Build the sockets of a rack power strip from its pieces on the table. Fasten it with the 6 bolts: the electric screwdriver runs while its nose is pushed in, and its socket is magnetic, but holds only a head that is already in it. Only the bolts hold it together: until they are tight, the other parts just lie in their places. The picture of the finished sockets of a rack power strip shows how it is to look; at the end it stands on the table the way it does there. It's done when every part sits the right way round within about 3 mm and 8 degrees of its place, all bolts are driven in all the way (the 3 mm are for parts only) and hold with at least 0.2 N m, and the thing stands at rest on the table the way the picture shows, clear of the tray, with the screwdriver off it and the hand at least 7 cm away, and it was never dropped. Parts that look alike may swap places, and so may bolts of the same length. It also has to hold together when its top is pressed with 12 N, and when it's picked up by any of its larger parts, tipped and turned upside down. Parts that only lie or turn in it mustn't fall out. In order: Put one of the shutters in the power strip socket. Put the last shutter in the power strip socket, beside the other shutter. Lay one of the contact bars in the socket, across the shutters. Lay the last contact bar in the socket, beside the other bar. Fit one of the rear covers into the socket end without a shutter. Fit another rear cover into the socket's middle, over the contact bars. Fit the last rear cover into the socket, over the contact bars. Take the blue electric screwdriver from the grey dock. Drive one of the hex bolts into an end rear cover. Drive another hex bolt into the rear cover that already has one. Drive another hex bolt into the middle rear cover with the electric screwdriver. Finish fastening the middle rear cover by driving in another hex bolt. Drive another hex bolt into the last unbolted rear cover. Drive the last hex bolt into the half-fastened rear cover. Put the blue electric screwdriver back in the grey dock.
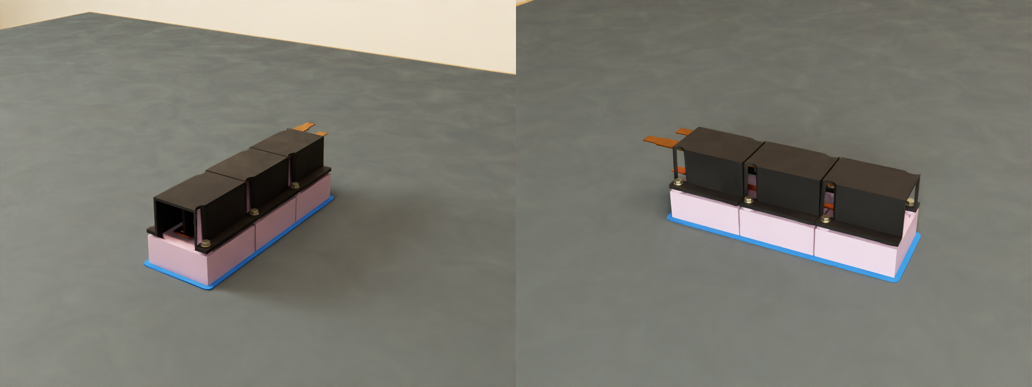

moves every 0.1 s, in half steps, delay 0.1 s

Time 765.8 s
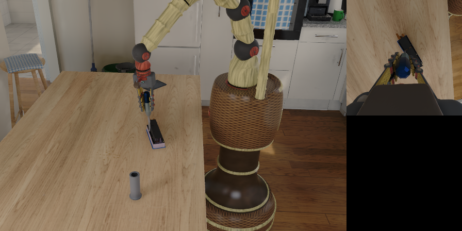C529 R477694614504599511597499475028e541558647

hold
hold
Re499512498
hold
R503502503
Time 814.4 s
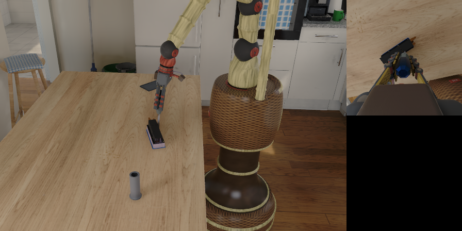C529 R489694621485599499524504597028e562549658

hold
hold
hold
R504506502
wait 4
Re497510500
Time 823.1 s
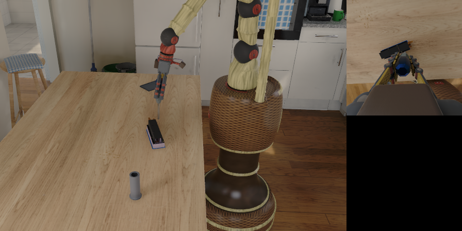C529 R488681630485599496505505600028e570542667

R493482595500490500500
R495482596502490499500
R498484596503492500500
R498488596503492500500
R497492599503492500500
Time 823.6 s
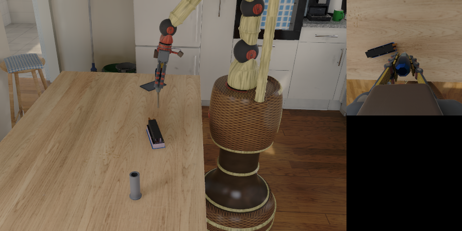C529 R486678655485599494496505600028e575540676

R496494603503490500500
R494494605503490500500
R493496603502492499500
R491498601502492499500
R492504599503490500500
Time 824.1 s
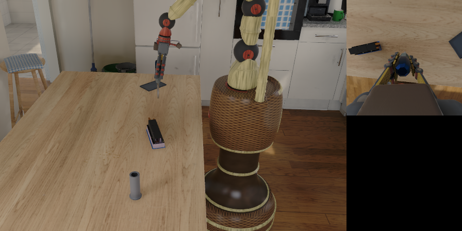C529 R484678682487599493487506599028e574540683

R492508596503490500500
R492506596503492500500
R490502600503492500500
R491504601503490500500
R493506600503490500500
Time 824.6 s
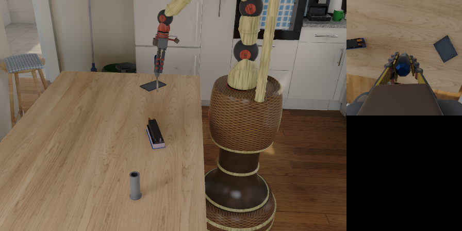C529 R481681708487599492478505598028e568542691

R493508600503492500500
R490506600503492500500
R492508596502490499500
R492508593502490499500
R492512593503492500500
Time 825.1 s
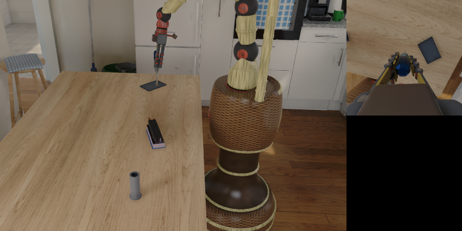C529 R478684733489599491470506595028e560547702

R492514596503492500500
R490516597503490500500
R489514596503490500500
R491518591503492500500
R492520590503492500500
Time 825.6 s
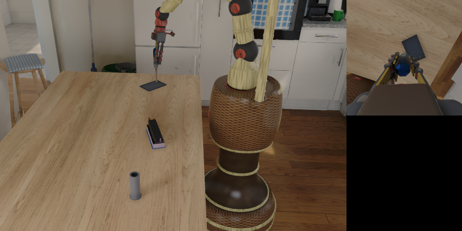C529 R475690761490599490461505592028e552554716

R497524584503492500500
R499522574503494500500
R503516553503496500500
R502510533501496502500
R502502514
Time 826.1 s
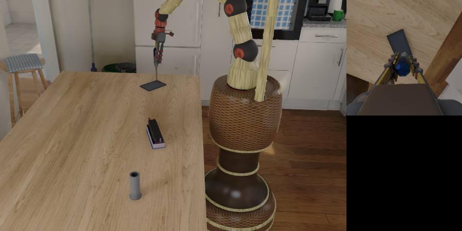C529 R475695776490599490457504590028e547561727

R503498503
hold
hold
hold
hold
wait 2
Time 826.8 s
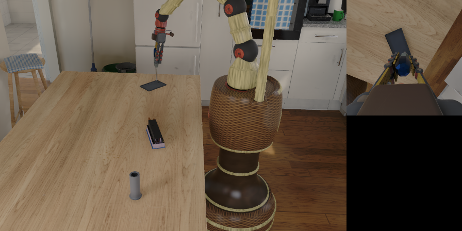C529 R475696777490599491457504590028e547562728

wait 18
R504496499
R506500498
R509504498
R509504498
R507502499
R507500499
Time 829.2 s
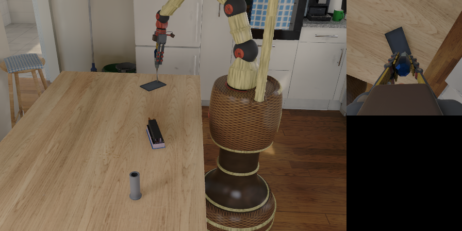C529 R476698777490599491457504590028e547562728

R504500499
R502500499
R500500497
R500500497
R502500499
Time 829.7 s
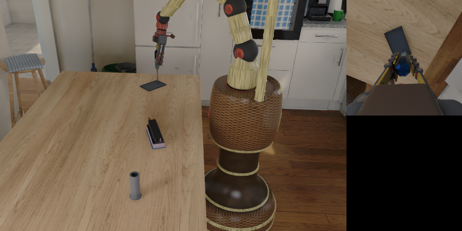C529 R476699777490599491457504590028e547563728

R502494499
hold
hold
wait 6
R502496496
R502496496500504500500
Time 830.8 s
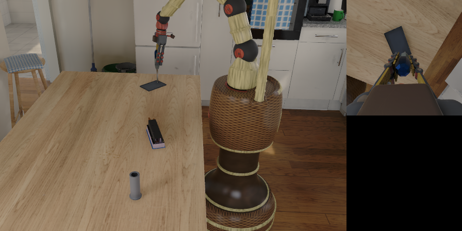C529 R476699777490599491457504590028e547563728

R502496493500512500500
R500496484500530500500
R496496477500550500500
R493496470500568500500
R492496465500580500500
